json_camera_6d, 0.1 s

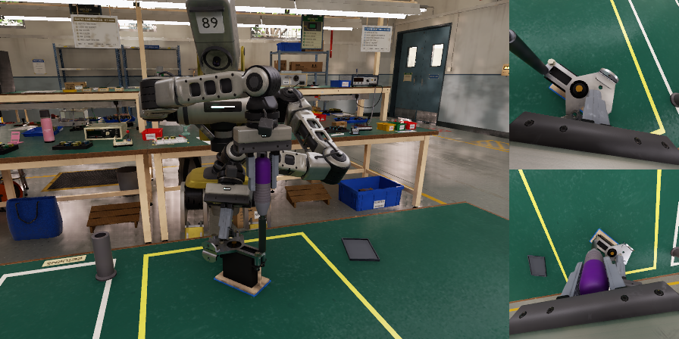R 16 29 702, 1 96 27, -96 8 -27, 36. L -74 155 791, -10 94 -34, -98 -4 17, 0. Base. Camera 1234, -1 -96 -28
{"right": {"position": [0.016, 0.029, 0.702], "rotation": [0.281, 0.256, -0.925, -0.960, 0.085, -0.268], "gripper": 0.036}, "left": {"position": [-0.074, 0.155, 0.791], "rotation": [-0.141, -0.349, -0.926, -0.985, -0.045, 0.167], "gripper": 0.000}, "base": [0.000, 0.000, 0.000]}

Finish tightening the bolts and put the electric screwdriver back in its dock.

{"right": {"position": [0.017, 0.028, 0.702], "rotation": [0.281, 0.261, -0.923, -0.959, 0.093, -0.266], "gripper": 0.026}, "left": {"position": [-0.072, 0.164, 0.793], "rotation": [-0.142, -0.331, -0.933, -0.986, -0.039, 0.164], "gripper": 0.000}, "base": [0.000, 0.000, 0.000]}
